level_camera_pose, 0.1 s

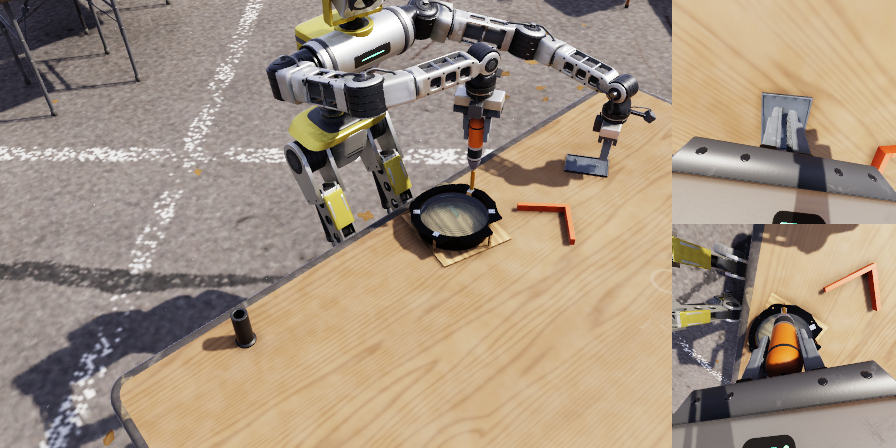R 272 959 1311, 0 100 0, 93 0 -37, 36. L 655 1143 1433, -1 100 0, -44 -1 -90, 9. Base. Camera 1188, -5 68 73, 100 8 0
R568740578500600500593500463036 L664786608499600500456499410009 B500500500

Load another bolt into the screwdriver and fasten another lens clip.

R568741578500600500593500462026
